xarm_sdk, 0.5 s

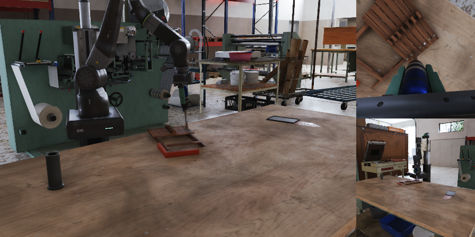R 306 380 166, -3 10 -99, -81 58 8, 36. Base. Camera 1676 -72 420, -93 29 -23, 30 95 -1
arm.set_servo_cartesian([305.9, 380.4, 165.8, 175.2, 3.3, -126.1])
arm.set_gripper_position(279)
base.move(0.0, 0.0, 0.0)

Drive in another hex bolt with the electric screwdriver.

arm.set_servo_cartesian([304.8, 381.0, 157.4, 175.2, 3.4, -126.1])
arm.set_gripper_position(202)
